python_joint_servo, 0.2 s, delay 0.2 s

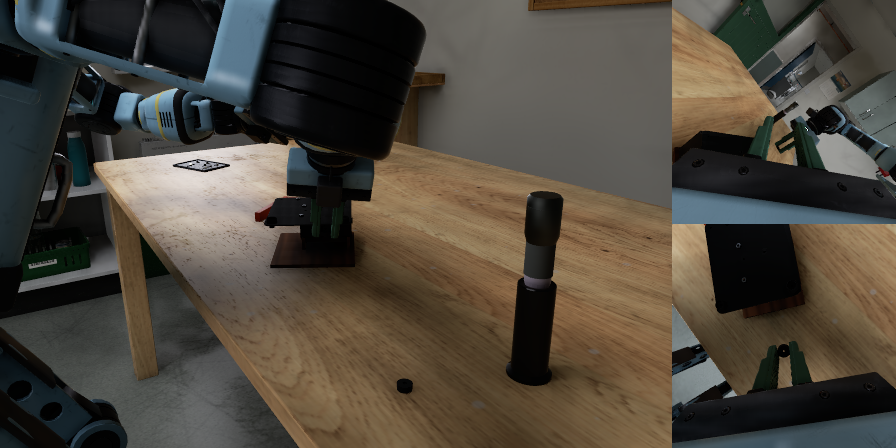R joints 91 59 -88 125 -105 58 5, 412 -170 97, 13 41 -90, 87 -48 -10, 16. L joints 62 47 -58 110 -38 20 -47, 486 50 216, 30 -96 0, -74 -23 63, 30. Torso joints 432. Base. Camera 50 -855 356, 46 83 -31, 87 -49 -2
right.servo_j([1.597, 1.033, -1.529, 2.173, -1.839, 1.004, 0.091])
right.gripper.move(0.016)
left.servo_j([1.080, 0.820, -1.016, 1.922, -0.661, 0.349, -0.812])
left.gripper.move(0.030)
torso.move(0.432)
base.move(0.000, 0.000, 0.000)

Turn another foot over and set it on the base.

right.servo_j([1.450, 0.999, -1.417, 2.074, -1.635, 0.547, -0.273])
right.gripper.move(0.000)
left.servo_j([1.077, 0.859, -1.088, 1.902, -0.402, 0.333, -0.422])
left.gripper.move(0.029)
